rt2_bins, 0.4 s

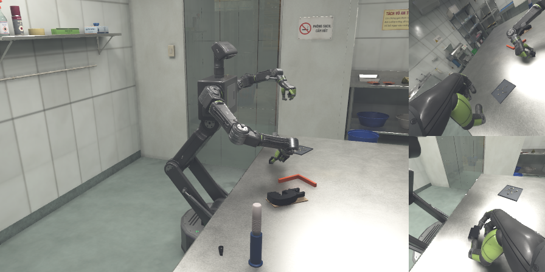R 386 -138 20, -58 3 -81, 5 100 0, 14, tips 17 27 107, 18 66 108, 6 45 62, -10 43 56, -22 42 51. L 400 302 287, 16 -14 -98, -75 63 -21, 16, tips 17 -25 106, 17 -69 107, 6 -43 74, -10 -40 66, -21 -39 59. Base. Camera 713 -1966 749, -36 89 -30, 93 37 -2

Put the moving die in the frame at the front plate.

0 132 113 169 110 120 111 255 128 128 128 128 128 128 128 128 128 128 128 128 128 128 128 128 128 128 128 128 128 213 128 128 128 128 128 128 128 128 128 128 128 128 128 128 128 128 128 128
